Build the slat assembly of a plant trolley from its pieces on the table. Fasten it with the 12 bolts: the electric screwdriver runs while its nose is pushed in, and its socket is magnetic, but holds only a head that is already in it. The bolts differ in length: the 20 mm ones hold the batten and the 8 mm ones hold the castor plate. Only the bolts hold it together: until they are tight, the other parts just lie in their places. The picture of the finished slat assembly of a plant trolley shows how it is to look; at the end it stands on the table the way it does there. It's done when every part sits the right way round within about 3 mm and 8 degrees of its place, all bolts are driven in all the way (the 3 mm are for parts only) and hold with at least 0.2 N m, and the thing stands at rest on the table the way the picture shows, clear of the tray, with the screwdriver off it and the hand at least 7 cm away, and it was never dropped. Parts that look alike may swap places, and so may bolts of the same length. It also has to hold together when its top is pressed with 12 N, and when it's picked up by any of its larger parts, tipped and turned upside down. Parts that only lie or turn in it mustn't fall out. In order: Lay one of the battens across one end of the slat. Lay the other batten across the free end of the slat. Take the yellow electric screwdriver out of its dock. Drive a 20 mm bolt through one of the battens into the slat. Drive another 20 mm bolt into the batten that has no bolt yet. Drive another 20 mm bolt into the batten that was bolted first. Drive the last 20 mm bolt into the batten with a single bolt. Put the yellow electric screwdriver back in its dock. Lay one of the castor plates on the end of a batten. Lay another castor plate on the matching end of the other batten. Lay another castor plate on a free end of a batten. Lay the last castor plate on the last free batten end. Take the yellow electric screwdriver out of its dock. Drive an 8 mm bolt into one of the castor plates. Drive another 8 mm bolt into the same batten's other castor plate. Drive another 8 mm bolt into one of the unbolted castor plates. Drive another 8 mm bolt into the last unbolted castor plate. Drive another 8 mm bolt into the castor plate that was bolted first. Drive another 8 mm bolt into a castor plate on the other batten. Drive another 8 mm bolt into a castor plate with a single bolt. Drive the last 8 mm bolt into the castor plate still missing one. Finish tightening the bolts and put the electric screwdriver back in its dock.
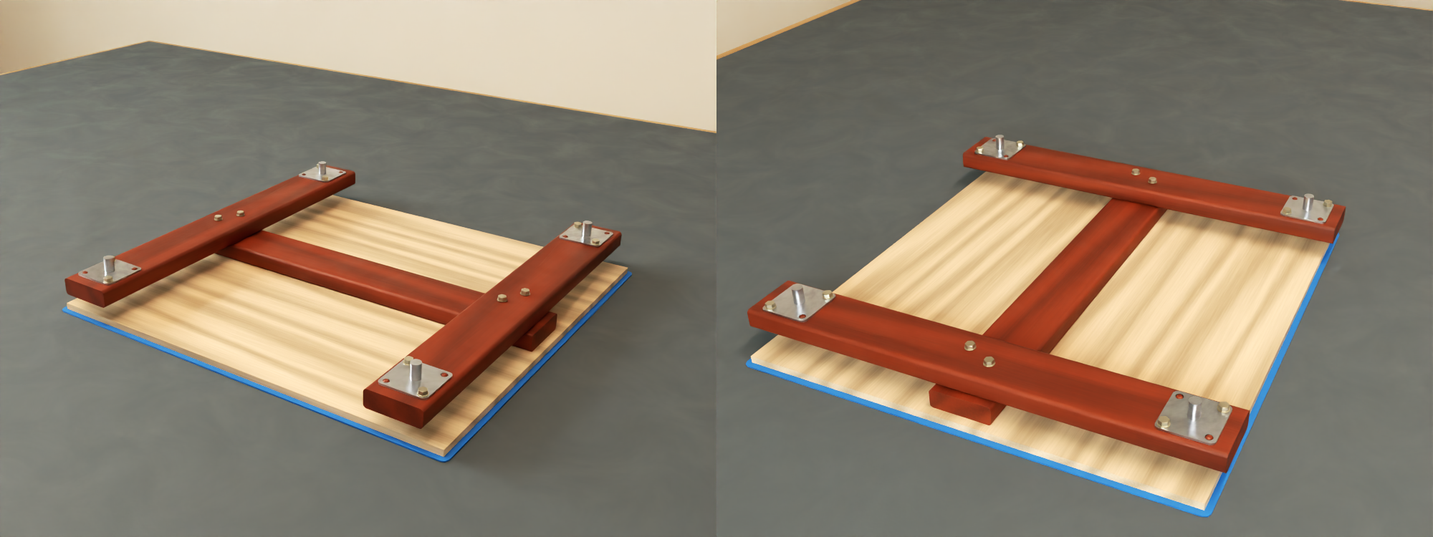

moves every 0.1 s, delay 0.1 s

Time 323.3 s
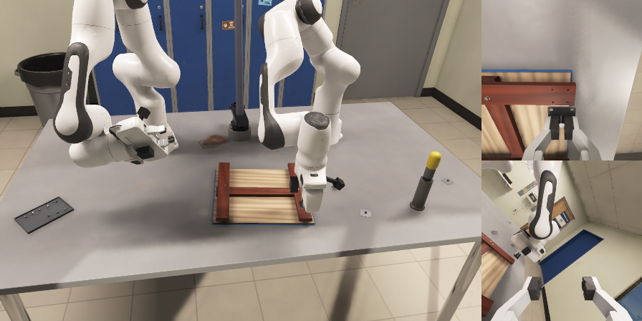C533 R455628484596471499475420446049e409544549 L556683478500600501503501400006e543567575

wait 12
L501502500
L501506500500500501500
L502510501
L503514502e496508496
L502515502499500501500
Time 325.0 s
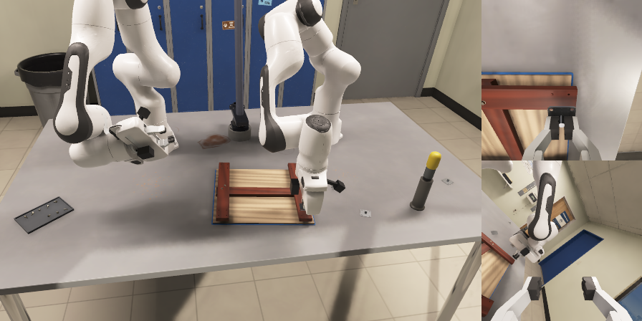C533 R455628484596471499475420446049e409544549 L557687478500600501503501400006e542569574

L501512501
L501508500
L500506500
L500503500
L500502500
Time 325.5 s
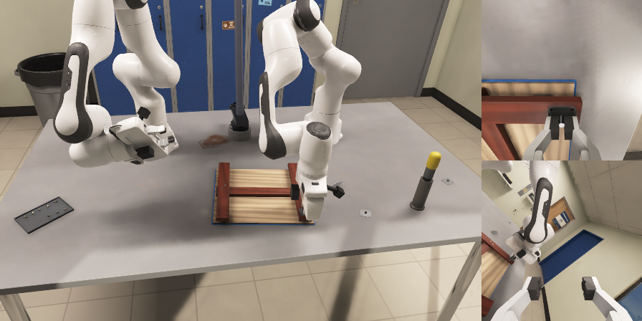C533 R455628484596471499475420446049e409544549 L557691478499600500503500400006e542571572

L500502500
L500503500
hold
L500502500
L500503500
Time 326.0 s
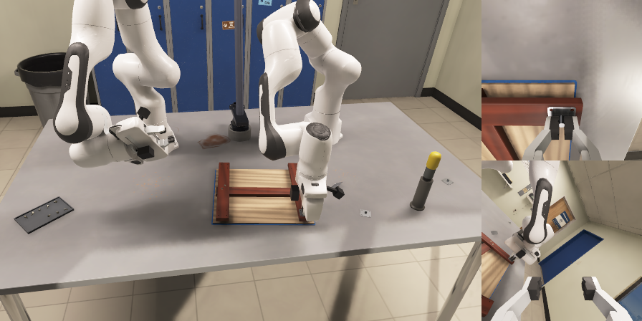C533 R455628484596471499475420446049e409544549 L557692478499600500503500400006e542572572

hold
hold
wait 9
L500502500500500500514
L500501500
L500500500
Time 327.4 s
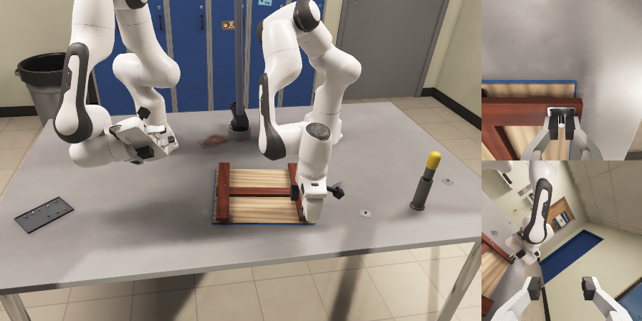C533 R455628484596471499475420446049e409544549 L557692478499600500503500400020e542572572

hold
L500497500
L500493500
L500487500
L500481500
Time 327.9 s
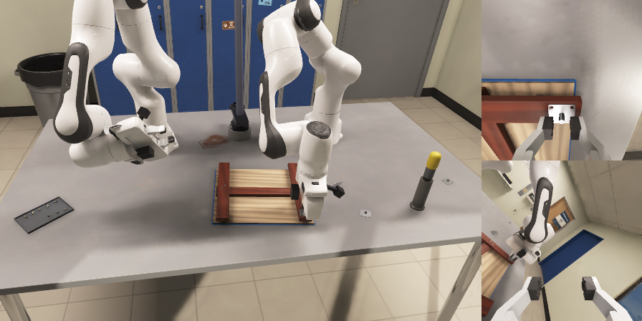C533 R455628484596471499475420446049e409544549 L557689478499600500503500400020e542570573

L500480500
L500484500
L500491501
hold
hold
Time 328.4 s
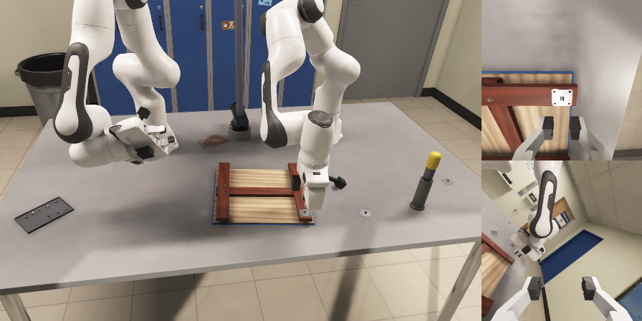C533 R455628484596471499475420446049e409544549 L557682478499600500503500400020e544566576

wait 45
L500500500500500500524
L500498500500501500500
L501495500500502500500
L508492500501506500500
L517491501502513500500e508493499
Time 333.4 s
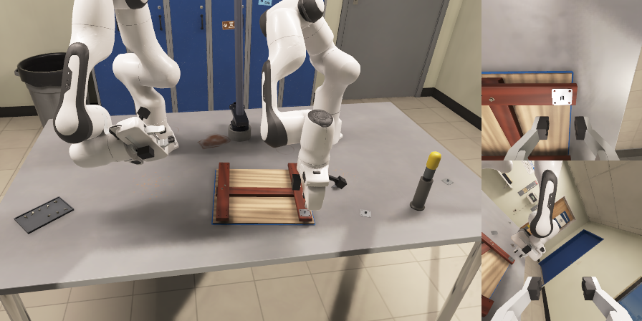C533 R455628484596471499475420446049e409544549 L558681478499600500500500400044e545565576

L528492502503522501500
L536495503504530501500
L543497503505534502500
L543498504505536502500
L544498503505536503500e522494487
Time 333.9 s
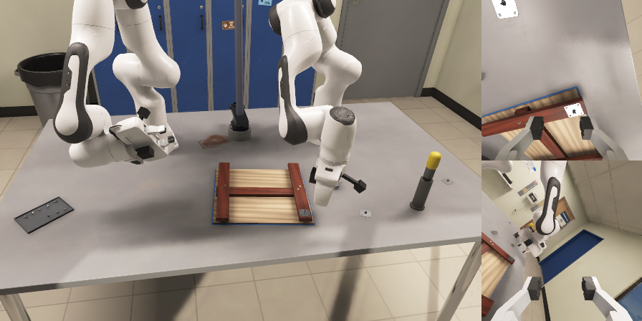C533 R455628484596471499475420446049e409544549 L573678480498600507458505409044e553560572

L544498503505536504500
L545498503505535505500
L545498503504535505500
L541500503504533505500e519500488
L537502503503529505500
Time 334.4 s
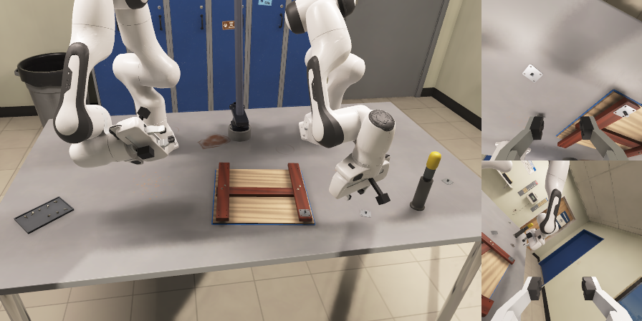C533 R455628484596471499475420446049e409544549 L598677482498598518408505462044e568558564

L528507504503521504500
L517511504502512502500
L507513503501506501500
L502510502
L501506501
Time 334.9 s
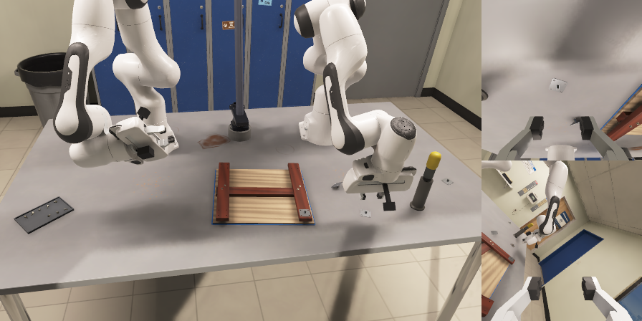C533 R455628484596471499475420446049e409544549 L608681484498598522401500490044e572560560

hold
hold
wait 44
L500500500500500500478
L500501502498503500500
L500504503495507501500
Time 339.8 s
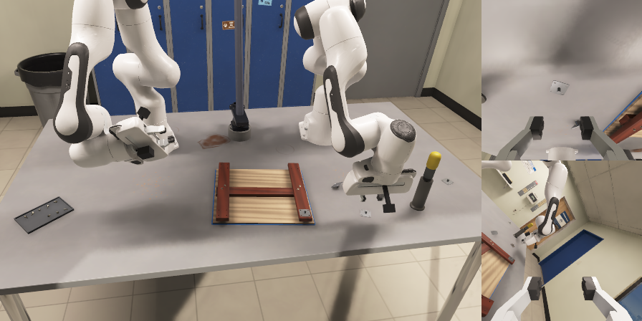C533 R455628484596471499475420446049e409544549 L609683484498598522400500490044e572560560

L501508506492514501500
L503512509488519501500
L502513508487520501500
L502514507489517500500e504498501
L501511505494510500500
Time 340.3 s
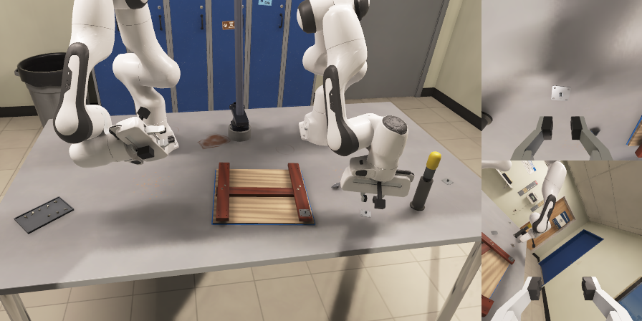C533 R455628484596471499475420446049e409544549 L609687487500600506401499516022e575557562

L501509503497504499500
R500500500
L499502501500500500500
L500500500
hold
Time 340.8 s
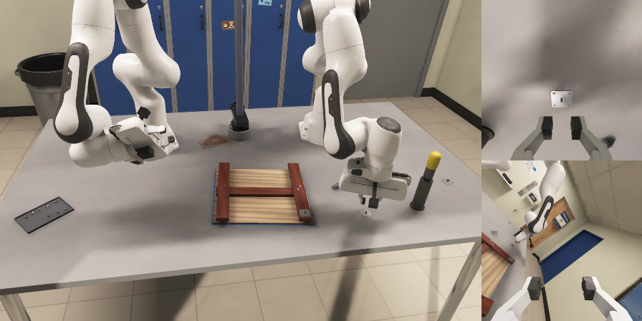C533 R455628484596471499475420446049e409544549 L609691488500600500403500526022e575558561

hold
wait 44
L500502500
L500506500499500501500
L500512500
L501516500499500501500
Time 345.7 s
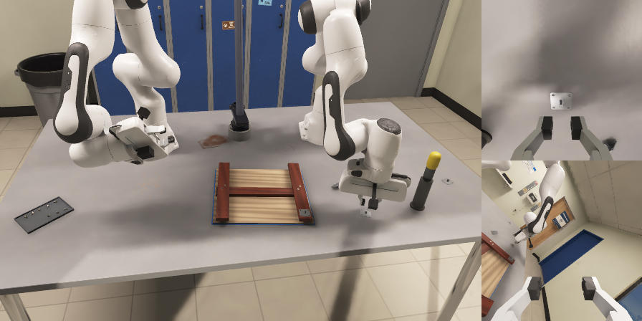C533 R455628484596471499475420446049e409544549 L609693488499600499403500526022e576559560

L500518500
L501514500499500500500
L499509500
L500505500
hold
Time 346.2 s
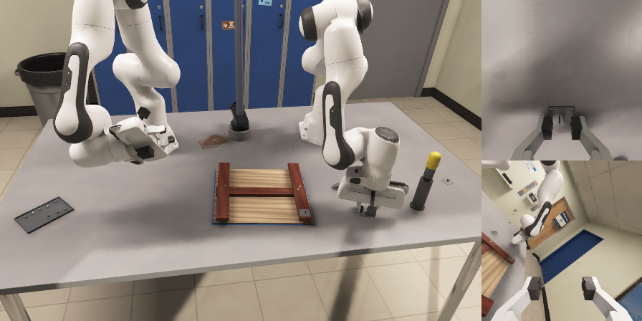C533 R455628484596471499475420446049e409544549 L609700488499600498403500526022e576563556

L500501500
L500500500500500500478
hold
L500500500
hold
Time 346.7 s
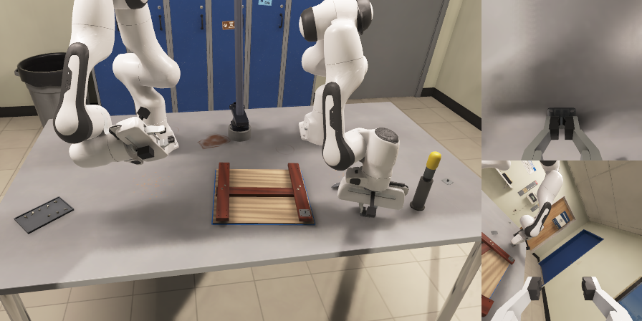C533 R455628484596471499475420446049e409544549 L609700488499600498403500526006e576563555

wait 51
L500497500
L500493500
R505501501497501500500 L500486500
R513502501493502502500 L499479500500499501500
R527503502487504504500 L494473501501496503500
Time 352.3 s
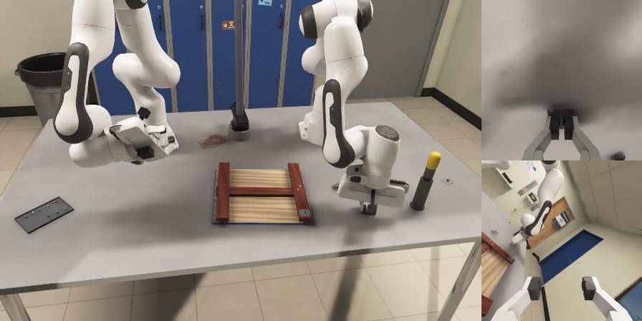C533 R455628484596471499474419447049e409544549 L609697488499600498403500526006e576561557

R538504503481506506500 L486471502503492505500
R547506505476506507500 L477471504505487508500
R550506506474506508500 L469471505506482512500
R551506506473506508500 L464470506508479514500
R551505505473506508500 L461471507510477514500
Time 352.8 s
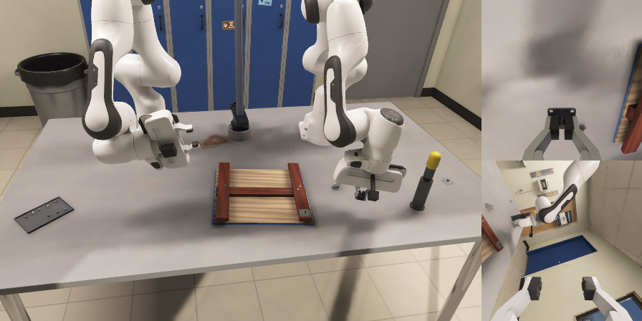C533 R478631487598481499481403487049e418541554 L598681490485599502401485502006e580550571

R551506505473505509500 L460471507511477514500
R552506505473504509500 L459471506512478514500e506490517
R552506505473504509500 L460470506514479514500
R551506505473503509500 L460471506515479513500
R551506505473502509500 L460470506516479513500
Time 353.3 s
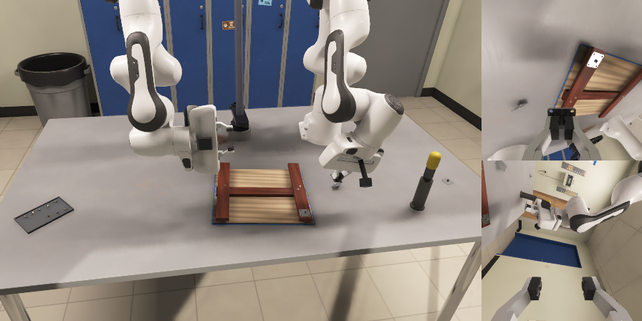C533 R505634489600495498496407538049e426541557 L578666493459590511416467457006e584544580

R551506505473501508500 L460471506517480513500
R551505505474501508500 L461470506518481512500
R548504504475500508500 L461470506519482512500
R541500503481500506500 L463471506519484511500
R532496500487500504500 L466475506518486510500
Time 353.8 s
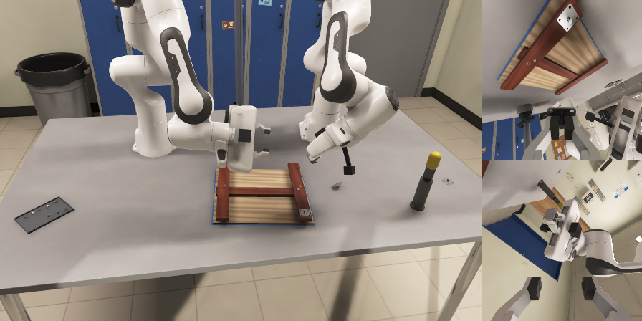C533 R531636492600508498506436576049e433543554 L557650496436575518445472421006e587541585

R521494499493500503500 L473480505514489508500
R512495498 L482487503509493506500
R505497499 L492493501505496504500
L497498500
hold
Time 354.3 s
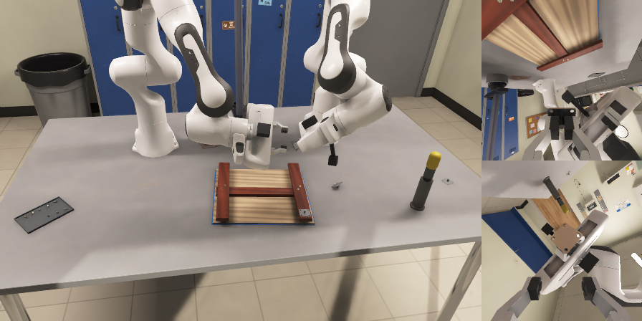C533 R539634492599511497508443581049e435543554 L547643498426564521460483410006e587541586

hold
hold
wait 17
R498501500
R495504501
R487507502
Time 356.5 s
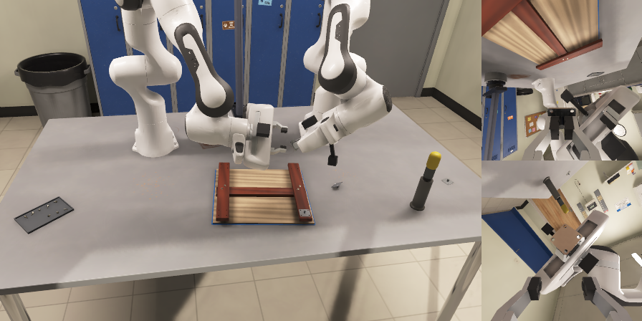C533 R538635492599511497509443581049e435543554 L547643498426564521460483410006e587541586

R479509503
R469507501 L501499499499501499500
R461503499 L502498498
R453498495 L497500496496503497500
R450495495 L489505493492506495500
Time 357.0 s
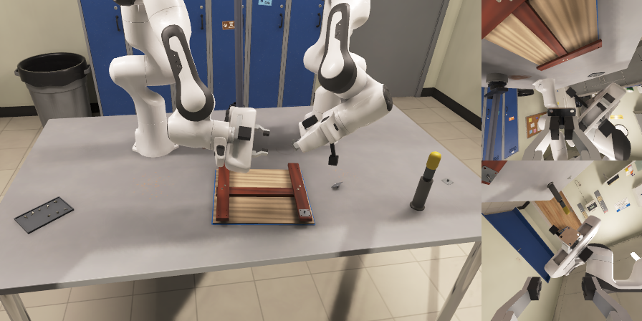C533 R521637492599511497509443581049e430540559 L547642497427566521458482411006e587541586

R449494494 L476513490487510491500
R449494495 L465521487483513488500
R448494495 L458525486482516486500
R448493495 L457526486482518486500e464513490
R448493494 L457526486483518486500
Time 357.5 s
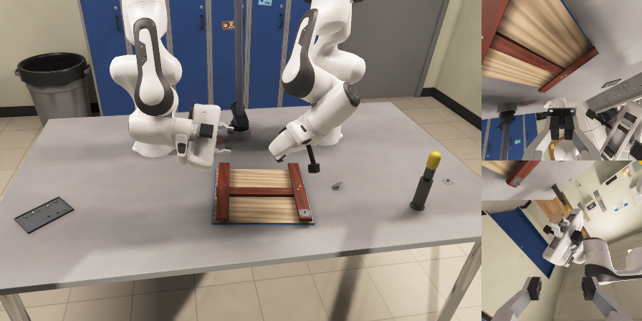C533 R493634489599511496509443582049e423538567 L530653490448584517432471433006e574545581

R448493494 L457526485484519485500
R448493494 L456526485485520485500
R449493494 L456526485486520485500
R451494494 L456527485488521484500
R454494494 L457526485489521484500
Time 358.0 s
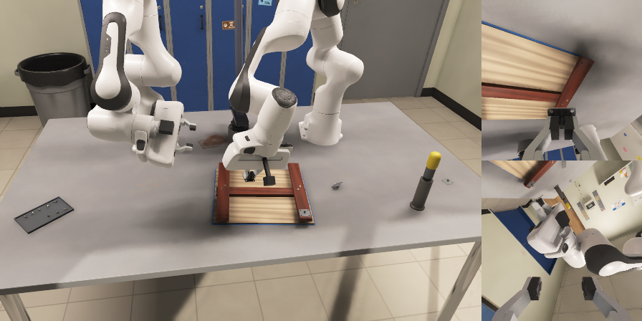C533 R467630486599510496509443582049e418537569 L508666482479597509406482470006e554558575

R463495495 L461526487491520486500e463535495
R475497497 L466526489493517488500
R487499498 L476526492495512491500
L487524495497507495500
L495519497498503498500
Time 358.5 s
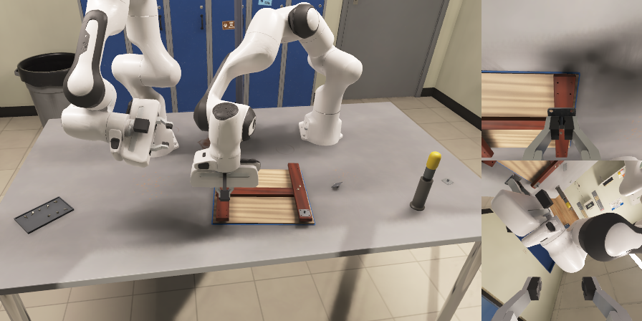C533 R455629484599511497509443582049e415537568 L493678477500600502400500496006e541572572

L499513499
R500499500 L500506500
hold
L500501500
hold
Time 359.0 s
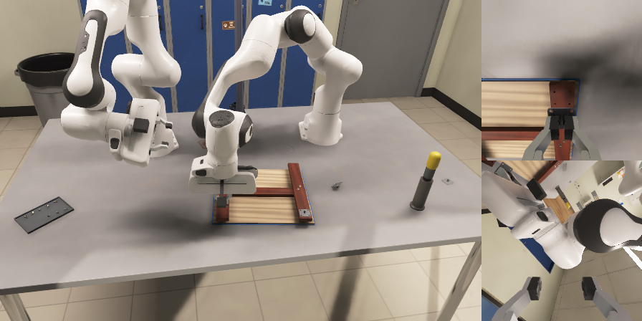C533 R455629484599510497508443582049e415537568 L492683476501600501400501498006e539576571

hold
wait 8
L500504499
L499508499
L500514500
L499515499499500500500
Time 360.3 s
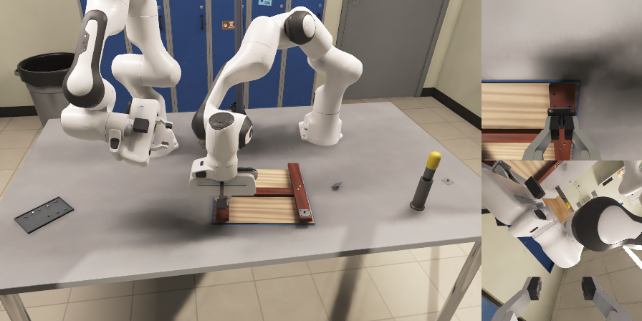C533 R455629484599510497508443582049e415537568 L492685476501600501400501498006e538578570

L500514499
L500510500
L500506500
L501505500
L500503500
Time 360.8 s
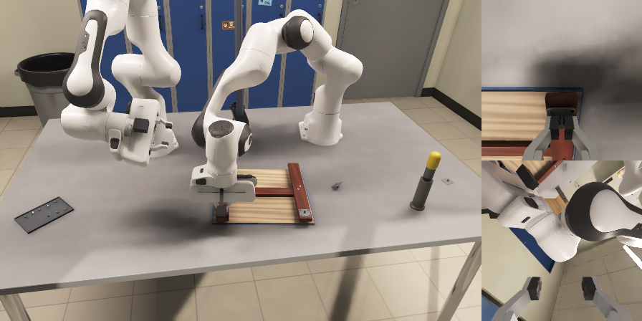C533 R455629484599510497508443582049e415537568 L492691476501600500400501498006e537581569

L500502500
L500502500
L500502500
L500502500
hold
L500503500
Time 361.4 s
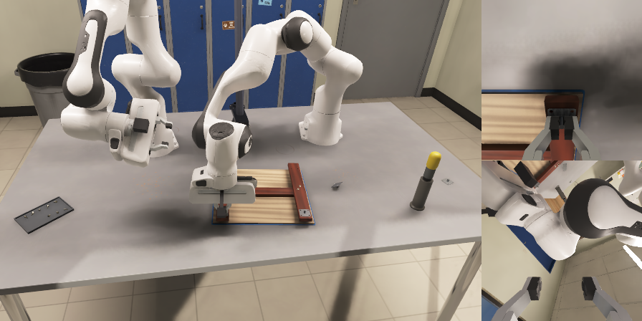C533 R455629484599510497508443582049e415537568 L492692476501600500400501498006e537581569

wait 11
L500502500500500500515
L500502500500500500514
L500500500
hold
hold
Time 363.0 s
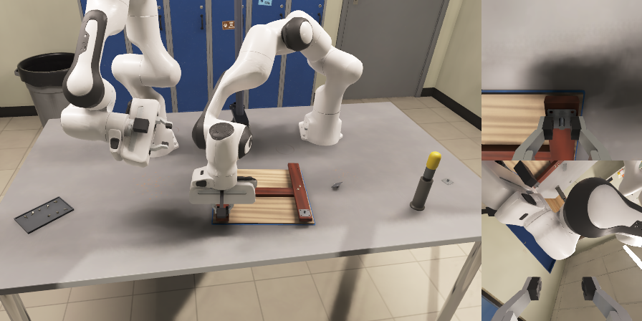C533 R455629484599510497508443582049e415537568 L492692476501600500400501498020e537581569

L500497500
L500492500
L500484500
L500480500
L499481500
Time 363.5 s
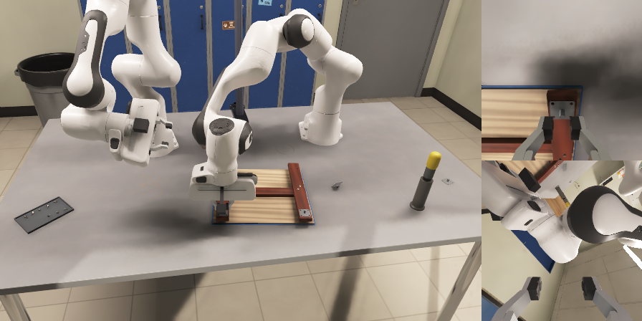C533 R455629484599510497508443582049e415537568 L492686476500600500400500498020e538578570

L499486500
L500492500
hold
hold
hold
hold
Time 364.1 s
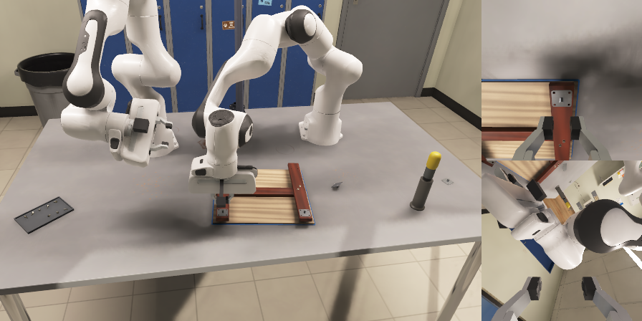C533 R455629484599510497508443582049e415537568 L492683476501600500400501498020e539576571

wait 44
L500499501500500500524
L501496501
L506493503
L516491506501500500500
L527491511502500500500e510480509
L539493515503500500500
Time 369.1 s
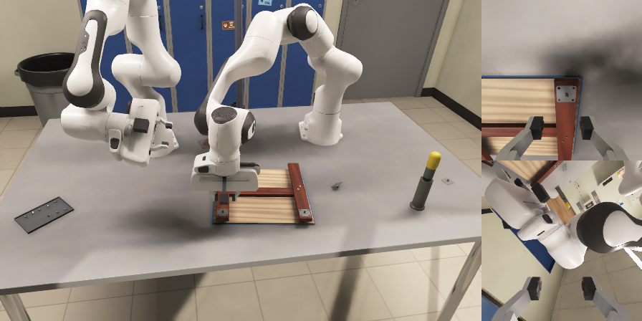C533 R455629484599510497508443582049e415537568 L497680478500600501400500498044e542570573

L546497519503501500500
L549499520503501500500
L548499521504501499500
L550498520504500499500e519480509
L551498520504500499500
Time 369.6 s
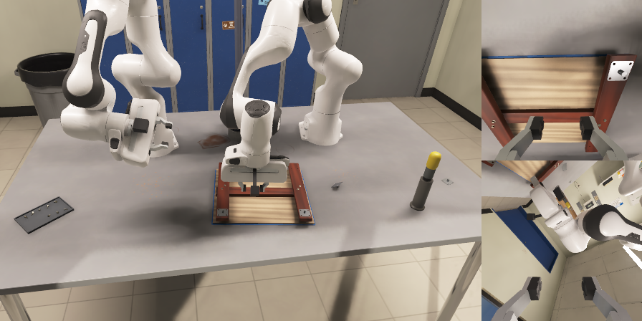C533 R455629484599510497508443582049e415537568 L521678488500600506400500499044e553557578

L551499521504501499500
L550499521503501499500
L550500521503501499500
L551500521504500500500
L551500521504500500500
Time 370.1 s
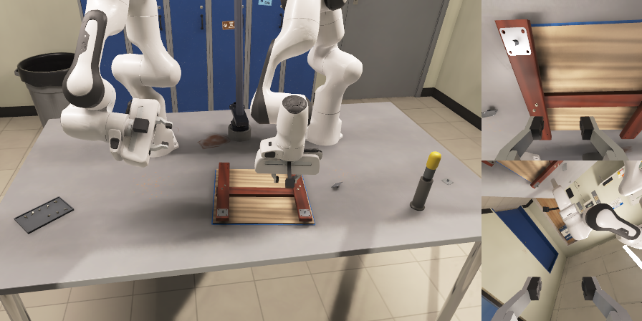C533 R455629484599510497508443582049e415537568 L545677499501599511400500501044e563550581

L551499520504501499500
L550499520504501499500
L550498520e523490508
L549498521503501500500
L547500520504501499500
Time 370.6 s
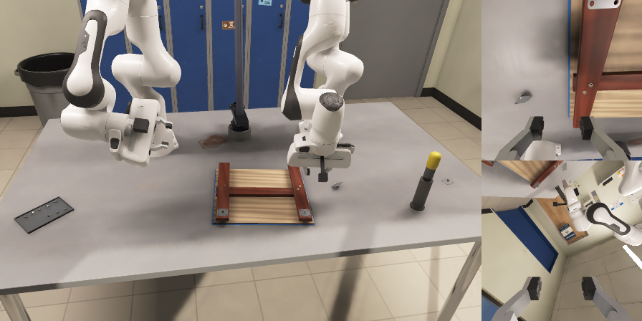C533 R455629484599510497508443582049e415537568 L574677511500599517400500502044e579542586

L544502518504500499500
L535506516
L524511512
L512513508501500500500
L505511504
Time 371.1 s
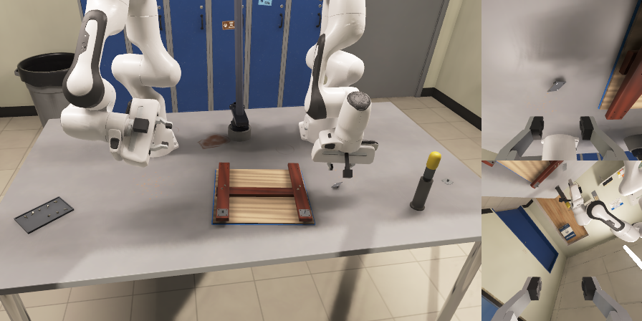C533 R455629484599510497508443582049e415537568 L591680520500598521400500503044e584541585

L501507502
L500503500500500499500
L500501500
hold
hold
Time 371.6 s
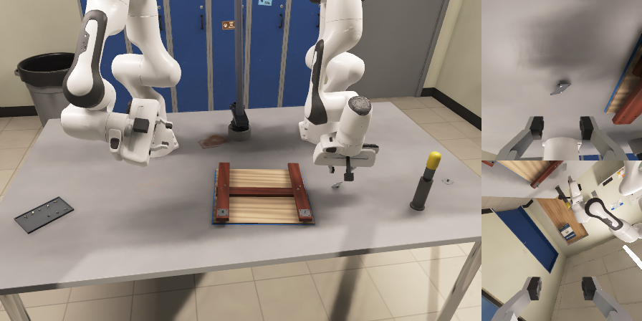C533 R455629484599510497508443582049e415537568 L592683521501598522400500503044e582542584

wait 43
L500501500499498500500
L500502500498494499500
L501503501497487498500
L501504503495479497500
L501505503493473497500
